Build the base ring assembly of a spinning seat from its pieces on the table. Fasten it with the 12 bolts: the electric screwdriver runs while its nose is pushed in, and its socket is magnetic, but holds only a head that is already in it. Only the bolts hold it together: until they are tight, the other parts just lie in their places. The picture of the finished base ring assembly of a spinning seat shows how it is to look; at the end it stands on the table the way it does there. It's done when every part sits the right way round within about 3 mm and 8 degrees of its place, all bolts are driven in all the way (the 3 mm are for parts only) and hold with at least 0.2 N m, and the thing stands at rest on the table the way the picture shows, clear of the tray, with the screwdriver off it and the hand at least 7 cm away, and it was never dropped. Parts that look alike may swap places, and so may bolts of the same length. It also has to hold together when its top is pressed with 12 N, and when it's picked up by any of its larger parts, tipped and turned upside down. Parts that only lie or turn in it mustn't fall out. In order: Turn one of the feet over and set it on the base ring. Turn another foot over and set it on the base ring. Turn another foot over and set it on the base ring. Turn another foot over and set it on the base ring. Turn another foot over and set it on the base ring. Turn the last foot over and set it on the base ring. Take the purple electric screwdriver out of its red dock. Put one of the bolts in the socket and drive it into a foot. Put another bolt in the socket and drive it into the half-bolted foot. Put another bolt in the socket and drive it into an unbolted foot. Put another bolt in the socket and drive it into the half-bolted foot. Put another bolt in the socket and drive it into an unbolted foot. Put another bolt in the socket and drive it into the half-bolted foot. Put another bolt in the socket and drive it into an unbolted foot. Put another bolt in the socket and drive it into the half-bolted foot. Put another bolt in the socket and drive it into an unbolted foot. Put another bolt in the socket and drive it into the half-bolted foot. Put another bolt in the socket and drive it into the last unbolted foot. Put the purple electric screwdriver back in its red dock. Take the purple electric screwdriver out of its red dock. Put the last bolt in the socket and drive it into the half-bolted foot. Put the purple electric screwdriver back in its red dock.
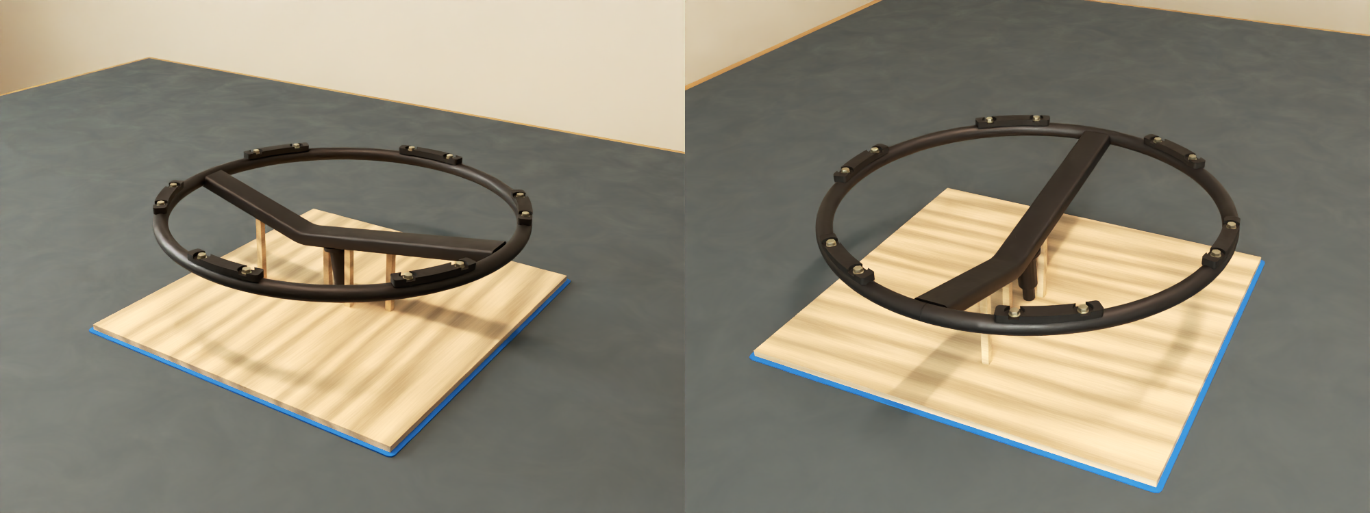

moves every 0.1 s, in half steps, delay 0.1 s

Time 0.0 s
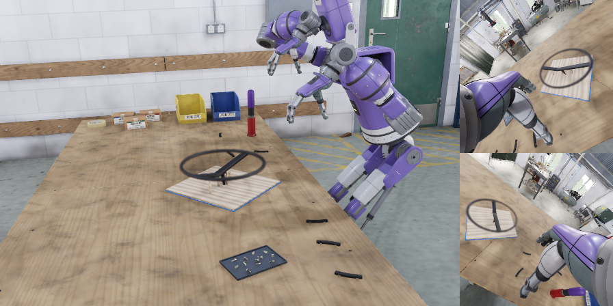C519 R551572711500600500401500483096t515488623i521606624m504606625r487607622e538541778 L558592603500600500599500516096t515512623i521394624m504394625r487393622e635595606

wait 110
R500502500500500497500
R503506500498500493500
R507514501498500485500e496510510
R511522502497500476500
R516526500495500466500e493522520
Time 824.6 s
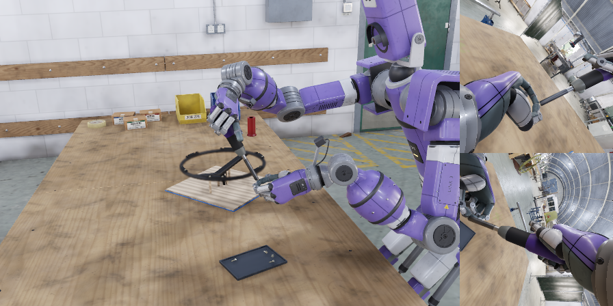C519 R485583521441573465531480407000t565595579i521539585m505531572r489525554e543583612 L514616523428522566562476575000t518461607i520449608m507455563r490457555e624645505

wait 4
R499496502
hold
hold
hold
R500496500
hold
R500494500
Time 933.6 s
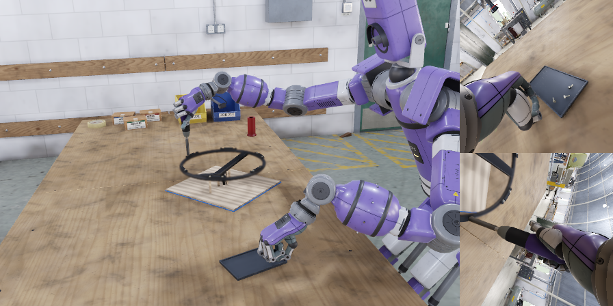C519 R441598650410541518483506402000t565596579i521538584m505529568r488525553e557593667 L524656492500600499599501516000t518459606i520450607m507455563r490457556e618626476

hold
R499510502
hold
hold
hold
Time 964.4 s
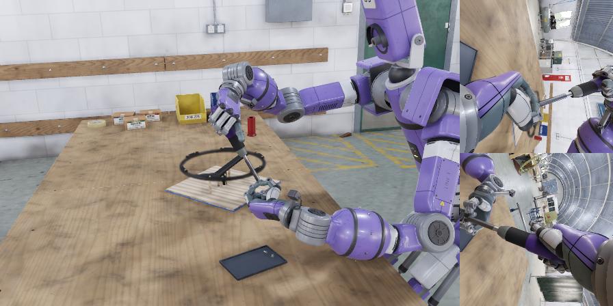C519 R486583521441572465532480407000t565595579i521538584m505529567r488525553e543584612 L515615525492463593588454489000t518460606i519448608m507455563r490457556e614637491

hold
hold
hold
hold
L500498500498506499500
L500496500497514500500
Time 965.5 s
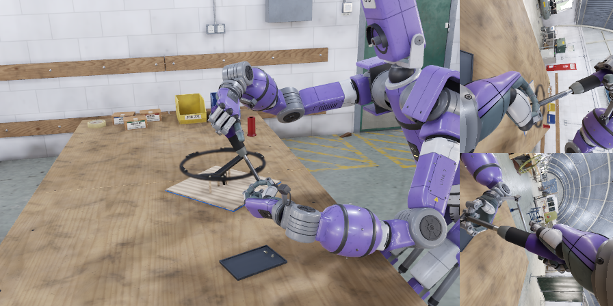C519 R485583521441572465531480407000t565595579i521538584m505529567r488525553e543584612 L516615524508474596586453480000t518460606i519448608m507455563r490457556e606631487

L501498498485508502500
L501498498493504502500
L500500500496502502500
hold
hold
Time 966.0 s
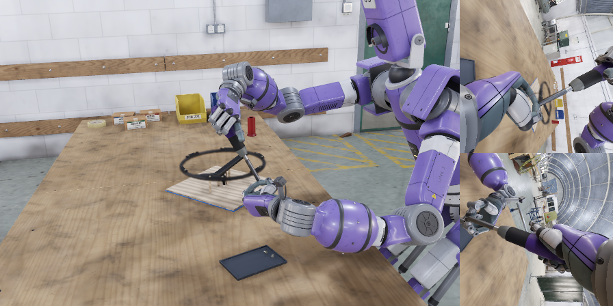C519 R485583521441572465531480407000t565595579i521538584m505529567r488525553e543584612 L516615524513482598586453480000t518460606i519448608m507455563r490457556e604628485

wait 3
Lt501493496i501506496
Lt500499500i500501500
Lt500501500i500499500
Lt500502500i500498500
Lt500503500i500497500
Lt500504500i499497500
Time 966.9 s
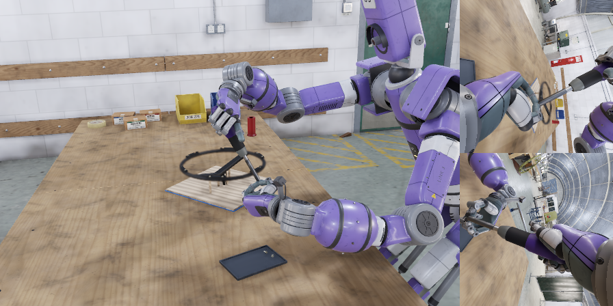C519 R485583521441572465531480407000t565595579i521538584m505529567r489525553e543584612 L516615524513482598586453480000t518462606i519447608m507455563r490457556e604628485

Lt500505500i499493500m500501504r500502503
Lt500503500m500502507r500501505
Lm500502508r500501505
Lm499500506r500501506
Lm499499504r500501505
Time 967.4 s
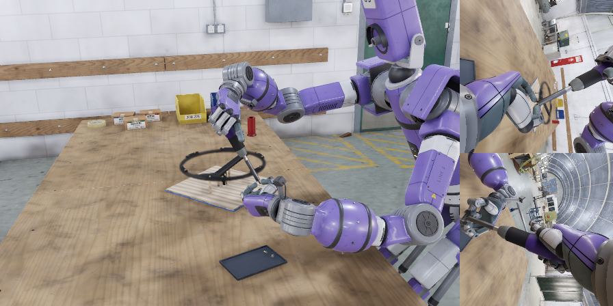C519 R485583521440572464531480407000t565595579i521538584m505529567r489525553e543584612 L516615524513482598586453480003t518466606i518440608m507457570r490458561e604628485

Lm500500502r500501504
Lm500500502r500501502
hold
hold
hold
hold
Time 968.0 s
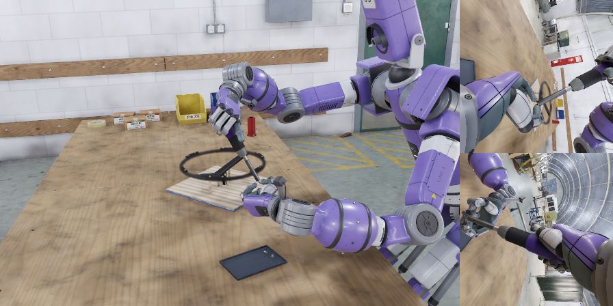C519 R485583521440572464531480407000t565595579i521538584m505529567r489525553e543584612 L516615524513482598586453480003t518466606i518439608m506457574r490460566e604628485

hold
hold
hold
hold
hold
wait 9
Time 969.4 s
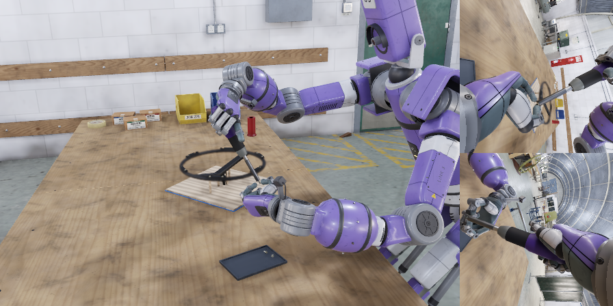C519 R485583521440572464531480407000t565595579i521538584m505529567r489525553e543584612 L516615524513482598586453480003t518466606i518439608m506457574r490460566e604628485

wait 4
R499494502 L500502494
R496488505 L499504489
R492480506 L499506480
R489474509 L498510475499500502500t499498500i500502500
R486478528502502501500 L500516473489504506500t500496500i501505500
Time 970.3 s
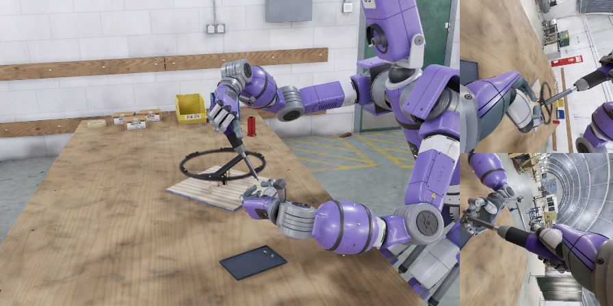C519 R484580522440572464531480407000t565595579i521538584m505529567r489525553e543582612 L515616520513482598586454480003t518466606i518440608m506457574r490460566e603628485

R482490554505504504500 L500520476477508511500t500496500
R478500579505506507500 L500526479460514521500i500505500
R476506594503506508500e498518575 L503532481446518528500i500505500
R475510601503508508500 L505534483440520532500t500499500i501505500
R473508607505508510500 L506534484438520534500t500498500
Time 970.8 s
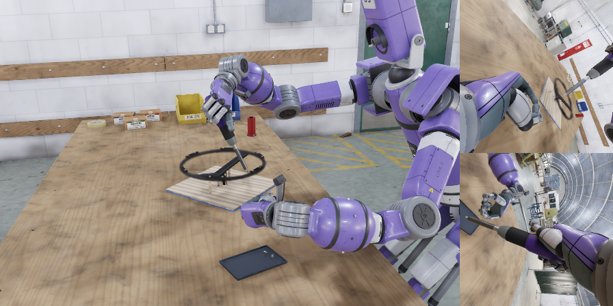C519 R478580542434569470527485405000t565595579i521538584m505529567r489525553e542585627 L516625515525522594592465484000t518462606i519447608m506457574r490460566e599621480

R475504604506508508500 L506534484438520534500t500497500
R474502602506508508500 L506536484437520532500t500496500
R472502601503508508500 L508536485437520532500t500500499i500502499e514480478
R470502604505508510500 L510536485438520534500t500496498i500505497m500500499r500500499
R473502604505508510500 L510536485438522534500t501492495i501509494m500500497r500500497
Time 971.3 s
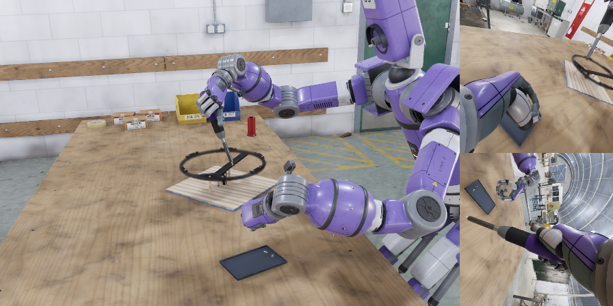C519 R470581569426563477522491403000t565595579i521538584m505529567r489525553e546588644 L518636509524575562597484481000t518460606i519449608m506457574r490460566e601616475

R475500601506508508500 L511540488440522532500t502488493i503512492m500500497
R475500601506508508500 L509542489438520534500t502488493m500500497r500500497
R475500604505508510500 L512546489440520532500i502511493m500500497r500500497
R474500608503508508500 L512550492446518528500m500500497
R474500608503508508500 L510552495458514524500m500500497r500500497
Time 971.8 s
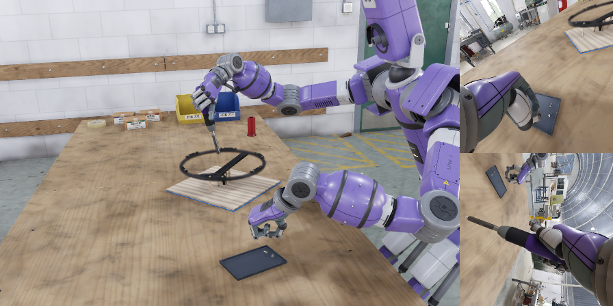C519 R463581596419557485516496401000t565595579i521538584m505529567r489525553e551590658 L520649504506599511595498468000t517460606i519450607m506457569r490460561e609617471

R474502608506508508500e523496547 L507550498474508514500m500500497r500499497
R477506605506508508500 L504538498t502487492m500500497
R475508604505508510500 L503524500m500500497r500499498
R475506598505508510500 L500508500500500500500r500499498
R472508601505508510500 Lm500499498
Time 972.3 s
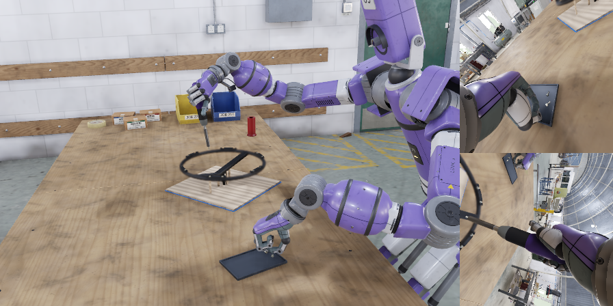C519 R456583624413550493509502400000t565595579i521538584m505528567r489525553e556590667 L521657504500600500594500465000t517460606i519450607m506456564r490458557e613620471

R470504604505508510500 Lr500499499
R470504607503508508500 Lm500499499r500499499
R473504604503510508500
R477508589505508507500m501503492
R479516575505506507500
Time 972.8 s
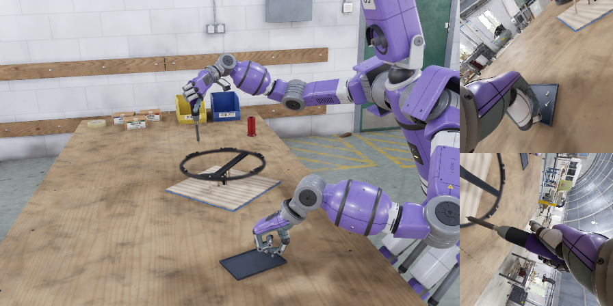C519 R449584650409542500502505400000t565595579i521538584m505528567r489525553e557587670 L521657504500600500594500465000t517460606i519450607m506455563r490457555e613620471

R489528543
R496538520502504501500e510512506
R499536504
R502526501
R501512498
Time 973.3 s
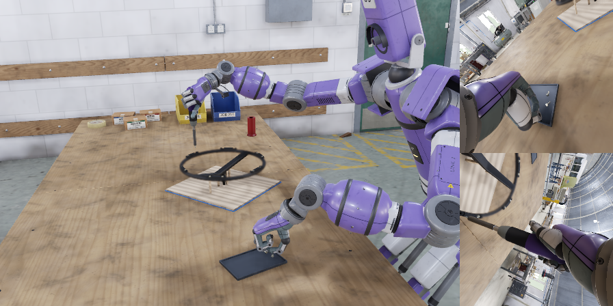C519 R447592656408540503500507400000t565595579i521538584m505528567r489525553e558589670 L521657504500600500594500465000t517460606i519450607m506455563r490457555e613619471

hold
hold
hold
hold
hold
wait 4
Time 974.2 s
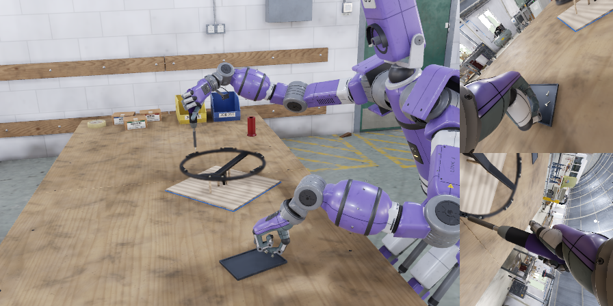C519 R447592656408540503500507400000t565595579i521538584m505528567r489525553e558590670 L521657504500600500594500465000t517460606i519450607m506455563r490457555e613619471

hold
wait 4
R500504500
R501512498
R501516498
R503510500
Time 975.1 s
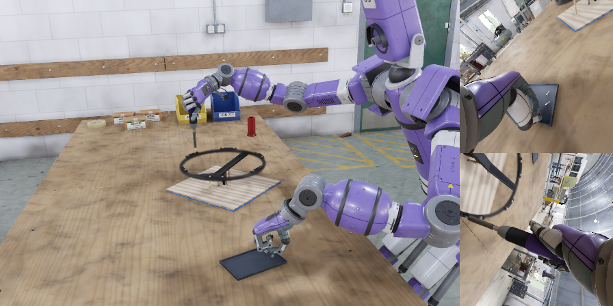C519 R447594656408540503500507400000t565595579i521538584m505528567r489525553e559591670 L521657504500600500594500465000t517460606i519450607m506455563r490457555e613619471

R503504500
hold
R501502498
R501504498
hold
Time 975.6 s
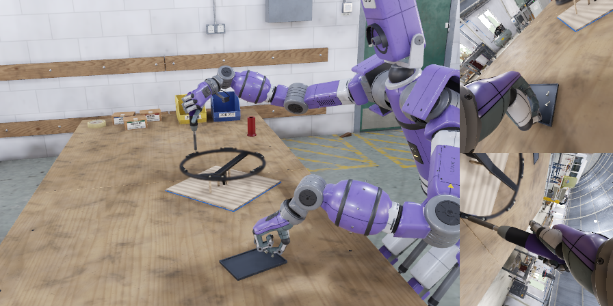C519 R447596656408540503500507400000t565595579i521538584m505528567r489525553e559592671 L521657504500600500594500465000t517460606i519450607m506455563r490457555e613619471

hold
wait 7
R498500499
hold
hold
Ri501499493
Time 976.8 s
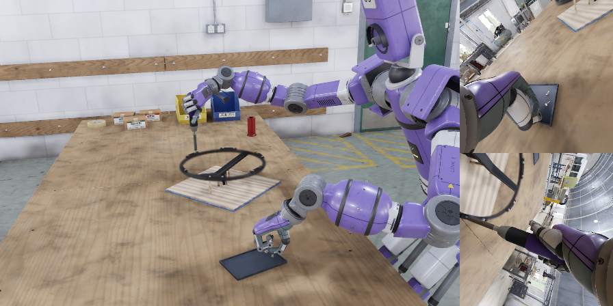C519 R447596656409541503500507400000t565595579i521538584m505528566r489525553e559591670 L521657504500600500594500465000t517460606i519450607m506455563r490457555e613619471

R498502499
hold
hold
R502500501
R502500504
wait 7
R502496501
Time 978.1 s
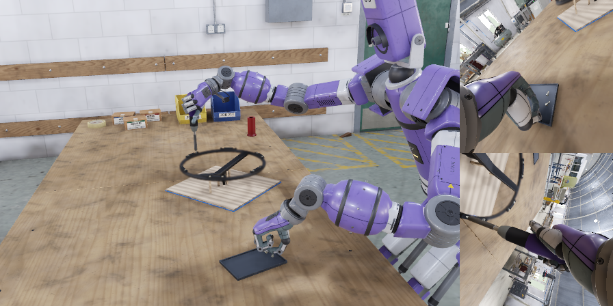C519 R447596656409541503500507400000t565596579i521538584m505528566r489525553e559591671 L521657504500600500594500465000t517460606i519450607m506455563r490457555e613619471

R502494501
hold
hold
R500496497
R497496497
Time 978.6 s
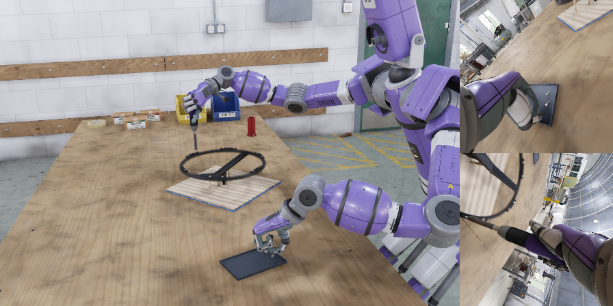C519 R447595656408540503500507400000t565595579i521538584m505528566r489525553e559591671 L521657504500600500594500465000t517460606i519450607m506455563r490457555e613619471

R497498497
R500500497
R501502498
hold
R502502501
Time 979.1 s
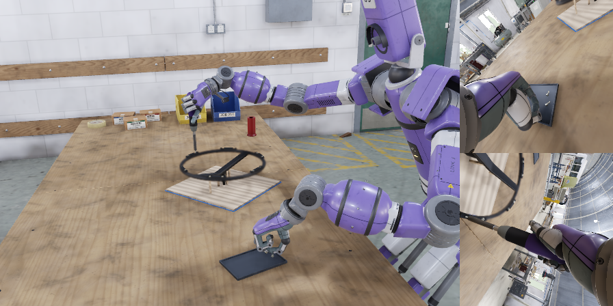C519 R447596656408540503500507400000t565595579i521538584m505528566r489525553e559591670 L521657504500600500594500465000t517460606i519450607m506455563r490457555e613619471

hold
hold
R500502500
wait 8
R501500498
R503502497m500503492
R503502497
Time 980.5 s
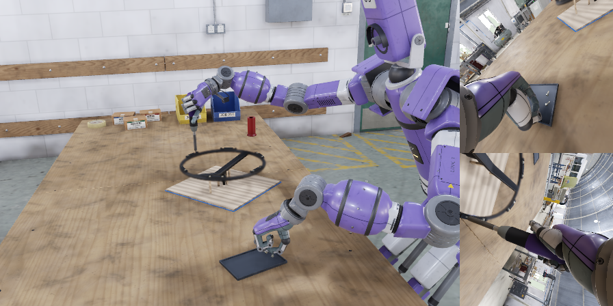C519 R447596656409540503500507400000t565596579i521538584m505528566r489525553e559592670 L521657504500600500594500465000t517460606i519450607m506455563r490457555e613619471

hold
hold
R499502502
R497502503
hold
hold
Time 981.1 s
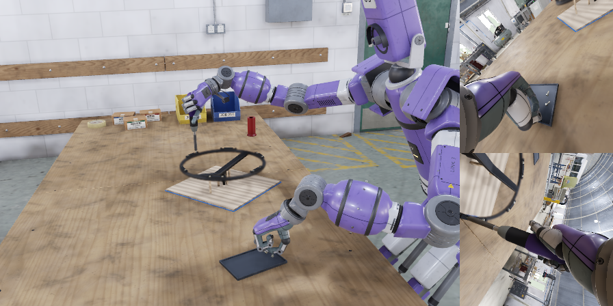C519 R447596656409541503500507400000t565596579i521538584m505528566r489525553e559591670 L521657504500600500594500465000t517460606i519450607m506455563r490457555e613619471

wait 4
R499498502
R499494502
R500488500
R500480500
R502478501
R502486501
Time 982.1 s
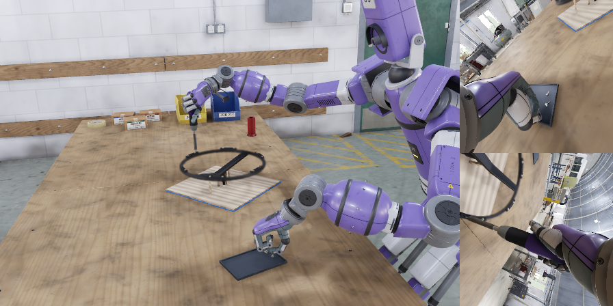C519 R447594656409540503500507400000t565596579i521538584m505528566r489525553e558590670 L521657504500600500594500465000t517460606i519450607m506455563r490457555e613619471

hold
hold
hold
hold
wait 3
R500506500
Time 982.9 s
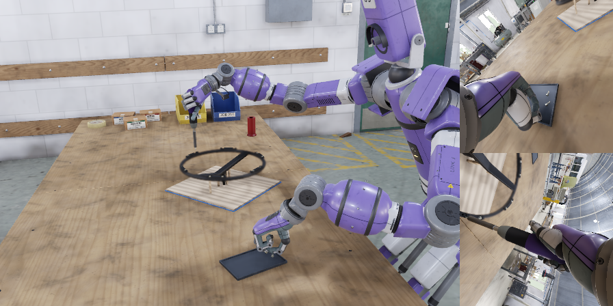C519 R447593656408540503500507400000t565596579i521538584m505528566r489525553e558590670 L521657504500600500594500465000t517460606i519450607m506455563r490457555e613619471

R498516499
R500516497
R501508498
R503500500
R503502500
